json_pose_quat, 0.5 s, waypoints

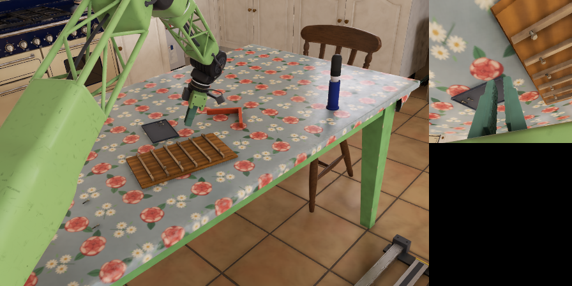R 995 -132 42, -6 38 -92, -97 -22 -3, 12. Base. Camera -150 -360 633, 86 10 -50, 8 -99 -7
{"arm": {"position": [0.995, -0.132, 0.042], "rotation": [0.133, -0.769, 0.609, 0.142], "gripper": 0.012}, "base": [0.000, 0.000, 0.000]}

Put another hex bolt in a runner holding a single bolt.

{"arm": {"position": [1.090, -0.040, 0.034], "rotation": [0.291, -0.719, 0.516, 0.363]}}
